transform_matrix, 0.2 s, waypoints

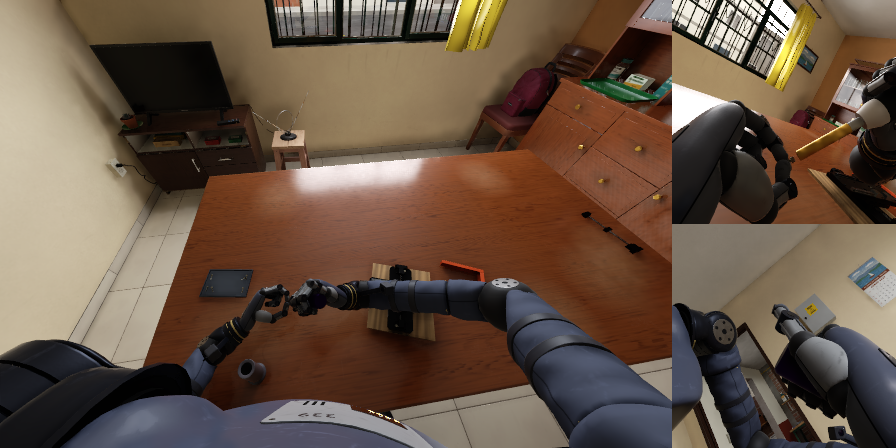R 246 104 241, -90 34 27, 43 66 62, 0, tips 64 97 78, 22 38 83, 5 36 77, -11 34 72, -28 41 72. L 335 170 85, 30 -94 -18, -87 -19 -45, 0, tips 18 -41 105, 19 -53 107, 6 -45 62, -10 -43 56, -22 -42 51. Base. Head 9 50. Camera 127 13 693, 63 10 -77, 16 -99 0
right matrix: -0.030 0.432 -0.901 0.246 -0.673 0.658 0.338 0.104 0.739 0.616 0.271 0.241; gripper: 0.000; thumb: 0.064 0.097 0.078; index: 0.022 0.038 0.083; middle: 0.005 0.036 0.077; ring: -0.011 0.034 0.072; little: -0.028 0.041 0.072
left matrix: -0.388 -0.873 0.296 0.335 -0.294 -0.187 -0.937 0.170 0.873 -0.451 -0.184 0.085; gripper: 0.000; thumb: 0.018 -0.041 0.105; index: 0.019 -0.053 0.107; middle: 0.006 -0.045 0.062; ring: -0.010 -0.043 0.056; little: -0.022 -0.042 0.051
base: 0.000 0.000 0.000
head: 0.163 0.873

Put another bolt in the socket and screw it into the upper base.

right matrix: -0.036 0.436 -0.899 0.245 -0.666 0.660 0.347 0.104 0.745 0.611 0.267 0.242; thumb: 0.064 0.095 0.079; index: 0.022 0.038 0.077; middle: 0.005 0.038 0.071; ring: -0.011 0.036 0.069; little: -0.028 0.043 0.072
left matrix: -0.430 -0.861 0.271 0.334 -0.243 -0.178 -0.953 0.167 0.869 -0.476 -0.133 0.090; thumb: 0.018 -0.046 0.103; index: 0.020 -0.049 0.104; middle: 0.006 -0.045 0.063; ring: -0.010 -0.041 0.057
base: 0.001 0.000 -0.001
head: 0.161 0.873
